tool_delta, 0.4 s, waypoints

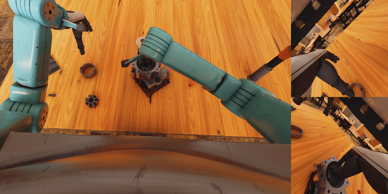R -9 457 364, 0 100 4, -19 -4 98, 0, tips 18 39 124, 18 56 126, 7 45 63. L -231 401 417, -1 100 0, -5 0 -100, 96, tips 15 12 123, 21 -106 124, 4 -106 125. Base. Head 3 66. Camera 593, 0 92 40, 100 0 0

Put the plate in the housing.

R514499505500500500500t503523489i502477489m500500500 L500500500 B500500500
